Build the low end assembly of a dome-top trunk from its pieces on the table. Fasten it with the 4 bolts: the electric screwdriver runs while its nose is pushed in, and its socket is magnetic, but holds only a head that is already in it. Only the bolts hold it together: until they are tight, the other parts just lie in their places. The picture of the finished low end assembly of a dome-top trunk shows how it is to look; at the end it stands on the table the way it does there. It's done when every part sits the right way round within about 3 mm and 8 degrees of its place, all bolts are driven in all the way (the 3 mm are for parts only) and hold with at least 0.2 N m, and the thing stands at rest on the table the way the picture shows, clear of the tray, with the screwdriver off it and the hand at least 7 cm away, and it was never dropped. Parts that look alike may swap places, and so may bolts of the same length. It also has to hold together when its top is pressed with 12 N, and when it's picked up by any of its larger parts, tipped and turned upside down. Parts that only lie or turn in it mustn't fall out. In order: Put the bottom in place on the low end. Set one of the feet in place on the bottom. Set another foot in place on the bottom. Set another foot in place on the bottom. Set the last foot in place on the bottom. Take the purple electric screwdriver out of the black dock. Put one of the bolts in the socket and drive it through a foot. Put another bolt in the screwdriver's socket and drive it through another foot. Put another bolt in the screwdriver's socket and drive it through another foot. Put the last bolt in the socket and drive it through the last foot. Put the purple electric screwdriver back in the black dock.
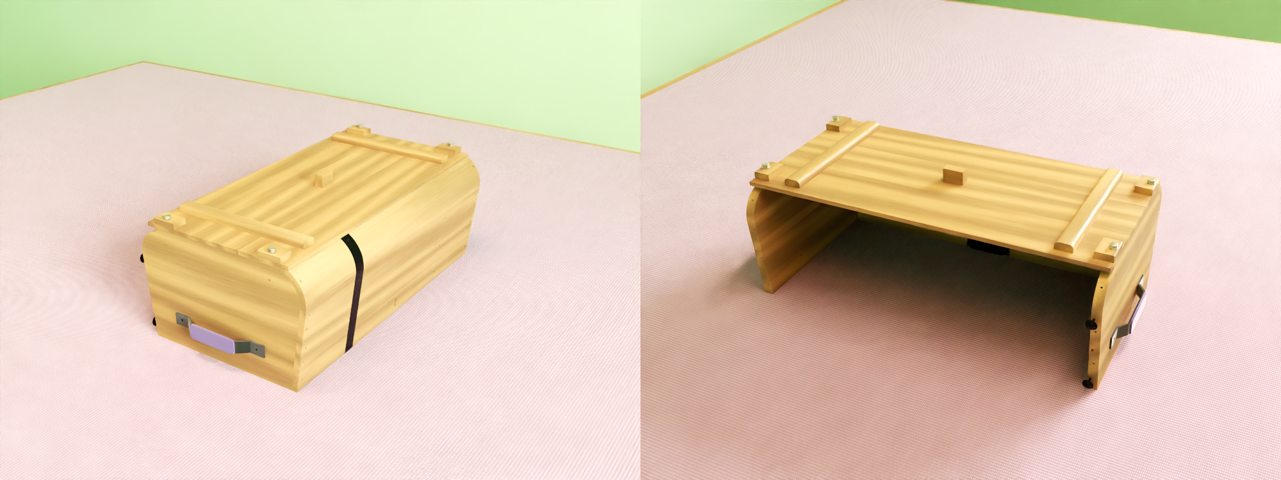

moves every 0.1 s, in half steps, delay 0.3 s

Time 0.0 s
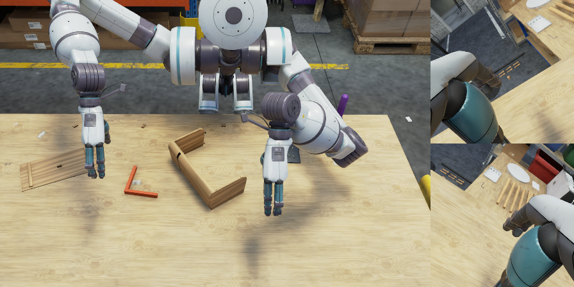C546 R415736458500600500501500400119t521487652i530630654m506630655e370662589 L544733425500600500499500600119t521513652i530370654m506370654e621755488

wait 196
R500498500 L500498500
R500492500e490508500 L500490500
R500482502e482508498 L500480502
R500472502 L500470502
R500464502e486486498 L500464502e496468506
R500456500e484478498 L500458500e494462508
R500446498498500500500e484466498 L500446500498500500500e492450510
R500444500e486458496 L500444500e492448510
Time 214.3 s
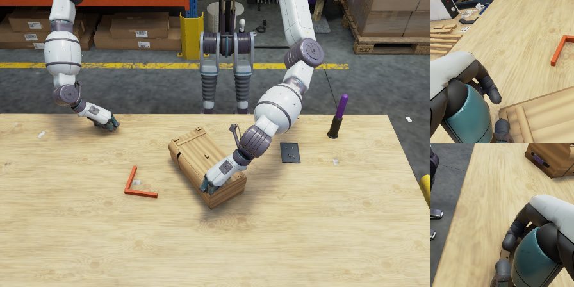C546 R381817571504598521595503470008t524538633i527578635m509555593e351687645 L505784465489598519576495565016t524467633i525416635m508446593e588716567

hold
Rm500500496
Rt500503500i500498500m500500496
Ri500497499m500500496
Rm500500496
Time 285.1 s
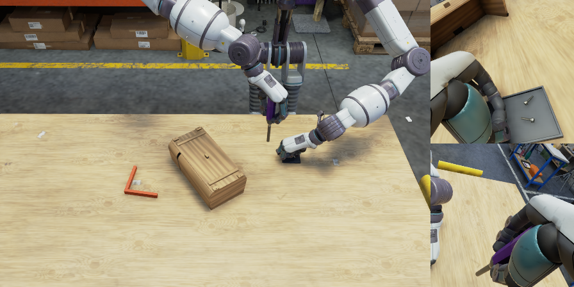C546 R553730503500600500578500437020t522537653i534577654m510579654e438643575 L583816530494599516599503517000t524451633i528434635m509446587e702733583

L500478500
L498460500
L500452502
L500452502
L502464500
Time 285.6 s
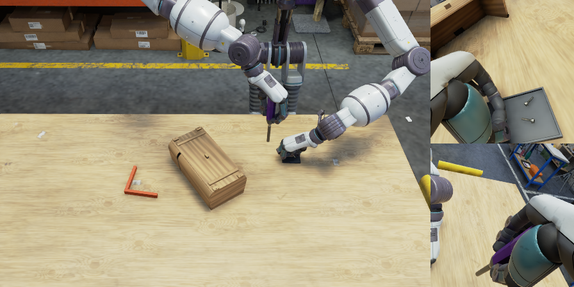C546 R553730503500600500578500437020t522537653i534577654m510579654e438643575 L583812530494599516599503517000t524451633i528434635m509446587e703732583

Ri499494498 L502480500
L500494500500500500500
hold
Rt501514496
Rm499492497
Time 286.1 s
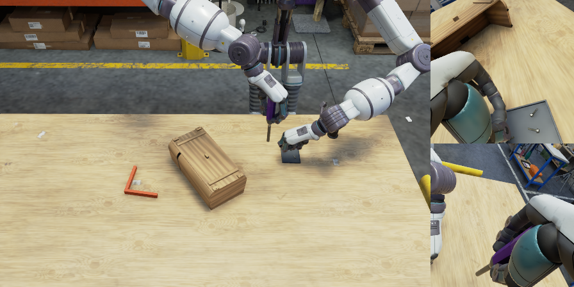C546 R553730503500600500578500437020t522537653i534577654m510579654e438643575 L583804530495599516599503517000t524451633i528434635m509446587e705729582

hold
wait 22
Ri498494498
hold
hold
Ri499494498
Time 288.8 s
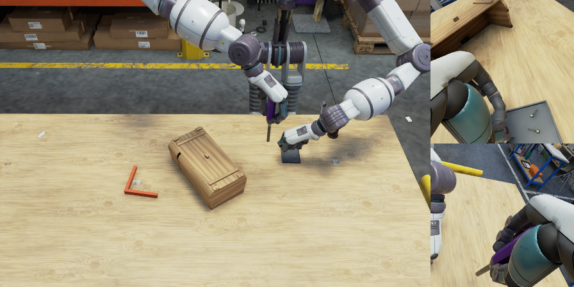C546 R553730503500600500578500437020t522537653i533577654m509579654e438643575 L583804530494599515599503517000t524451633i528434635m509446587e705729582

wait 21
Rt500513496
hold
hold
hold
hold
hold
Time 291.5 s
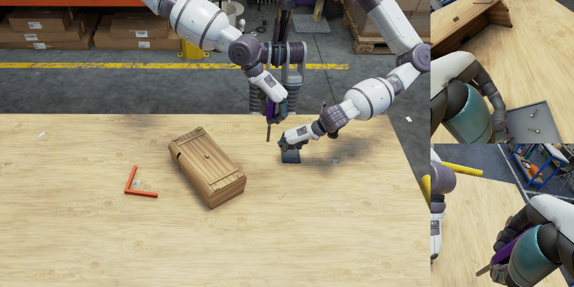C546 R553730503500600500578500437020t522537653i533577654m509579654e438643575 L583804530494599515599503517000t524451633i528434635m509446587e705729582

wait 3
R500498504500496500500 L496496502494500500500
R498498508500488500500 L490490502486500500500
R498498514500480500500 L484484502478502500500
R496498518500474500500 L478480502472502503500
R496500520500468500500e496506504 L474476505466502503500
R496500522500464502500 L470472503462502501500
R498498524502462502500 L470470503460502501500
